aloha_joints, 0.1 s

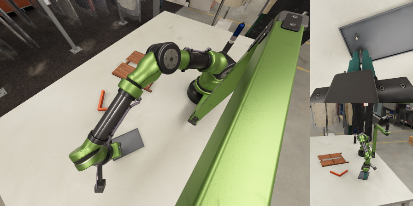R joints -57 62 34 60 -58 81 103, 169 531 22, 4 -4 -100, -59 -81 1, 10. Camera 19 448 528, 28 -38 -88, -80 -59 0
[-0.996, 1.079, 0.597, 1.055, -1.018, 1.407, 1.793, 0.10]

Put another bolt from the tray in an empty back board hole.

[-0.985, 1.095, 0.622, 1.054, -1.046, 1.403, 1.806, 0.10]
